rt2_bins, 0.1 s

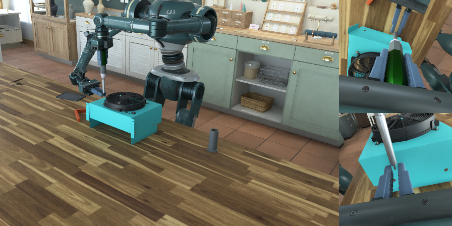R 402 -152 129, 0 98 -19, 100 0 0, 11. L 403 -141 301, -1 0 -100, -100 -8 1, 27. Base. Camera 1639 1157 770, -75 -53 -38, -59 80 5

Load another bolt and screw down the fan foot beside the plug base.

0 128 127 129 128 128 128 230 128 128 129 128 128 128 255 128 128 128
